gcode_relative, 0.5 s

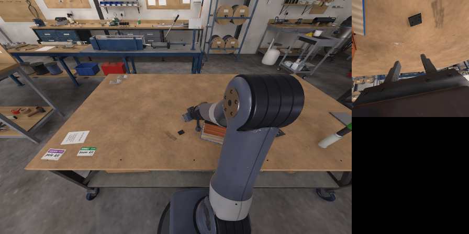R 561 80 155, 59 27 -76, -48 88 -6, 56. Base. Head 0 45. Camera 22 154 698, 70 0 -71, 0 -100 0

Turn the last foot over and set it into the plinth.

G91 G1 X-34.5 Y17.7 Z-73.9 A-0.6 B7.9 C2.0 S56.5
